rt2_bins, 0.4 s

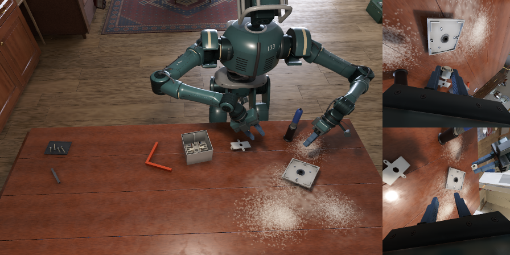R 464 -35 206, 20 63 -75, 9 75 65, 38. L 482 192 159, 23 -50 -83, 55 -64 54, 28. Base. Camera 1177 -335 1121, -64 2 -77, 4 100 -1

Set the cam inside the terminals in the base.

0 141 191 142 142 74 167 173 136 87 146 89 177 200 254 128 128 128
